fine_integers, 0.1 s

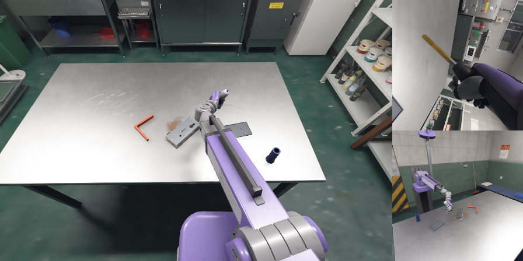R 716 29 174, 30 -82 -48, 95 30 9, 0, tips 36 65 102, 19 32 74, 5 29 74, -9 26 69, -20 27 69. Base. Head 1 55. Camera 29 173 894, 57 1 -82, 2 -100 0
71637,2918,17418,13106,16995,-6730,0,3600,6534,10177,1877,3153,7359,547,2856,7435,-861,2589,6858,-2039,2712,6886,0,0,0,171,9603

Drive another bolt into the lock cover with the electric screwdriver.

71094,705,17402,15299,16881,-6320,0,3336,7028,9884,1916,3048,6460,548,2851,7423,-761,2789,5157,-1800,2727,5190,2,3,0,157,9603
